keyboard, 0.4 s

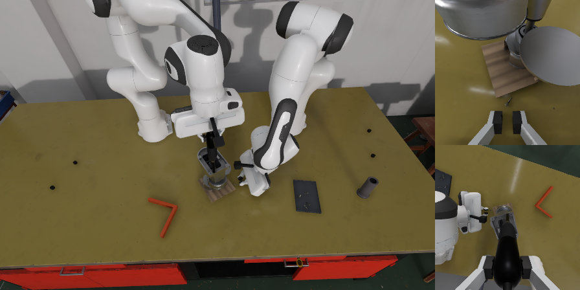R -42 506 495, 0 100 -1, -96 -1 -28, 33. L 66 848 560, -69 71 -12, -18 0 98, 13. Camera 884, -3 74 67, 100 4 0

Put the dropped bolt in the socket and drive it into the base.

R> r16 w1 x10
